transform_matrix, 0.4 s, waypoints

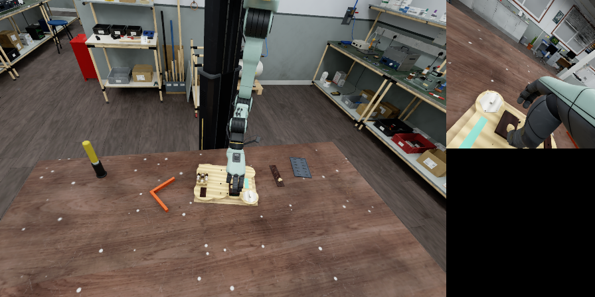R 370 -352 848, 2 -2 -100, 67 -74 3, 64, tips 20 15 149, 31 98 150, 9 97 150, -14 48 80. Base. Camera 687 -853 1592, -47 56 -68, 71 70 9
matrix: 0.740 0.672 0.025 0.370 0.672 -0.740 -0.018 -0.352 0.006 0.030 -1.000 0.848; gripper: 0.064; thumb: 0.020 0.015 0.149; index: 0.031 0.098 0.150; middle: 0.009 0.097 0.150; ring: -0.014 0.048 0.080
base: 0.000 0.000 0.000

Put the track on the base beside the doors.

matrix: 0.740 0.672 0.024 0.370 0.672 -0.740 -0.018 -0.352 0.006 0.030 -1.000 0.848; gripper: 0.078; thumb: 0.020 -0.011 0.149; index: 0.022 0.124 0.149; middle: 0.007 0.053 0.096; ring: -0.014 0.048 0.079
